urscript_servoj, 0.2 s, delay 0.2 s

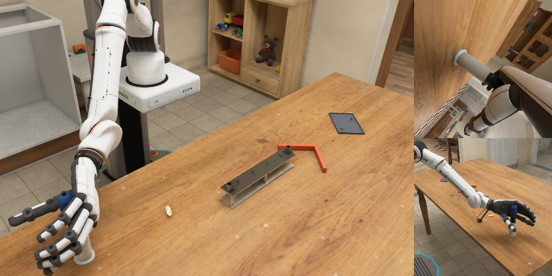R joints 46 48 88 21 -37 -91, 609 -674 120, 0 -98 -18, 98 4 -18, 121, tips 28 -4 179, 32 141 179, 6 136 180, -18 131 175, -39 115 156. Torso joints 448. Base. Camera 1228 -779 717, -60 58 -55, 69 73 1
servoj([0.7977, 0.8354, 1.5419, 0.3694, -0.6498, -1.5884])
rq_move(28)
set_thumb([0.028, -0.004, 0.179])
set_index([0.032, 0.141, 0.179])
set_middle([0.006, 0.136, 0.180])
set_ring([-0.018, 0.131, 0.175])
set_little([-0.039, 0.115, 0.156])
set_torso([0.448])
set_base([0.000, 0.000, 0.0000])

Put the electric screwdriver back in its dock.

servoj([0.7961, 0.8300, 1.5499, 0.3742, -0.6518, -1.5878])
rq_move(0)
set_thumb([0.022, -0.016, 0.175])
set_index([0.029, 0.149, 0.176])
set_middle([0.006, 0.150, 0.178])
set_ring([-0.018, 0.150, 0.172])
set_little([-0.040, 0.146, 0.146])
set_base([0.000, 0.000, -0.0001])
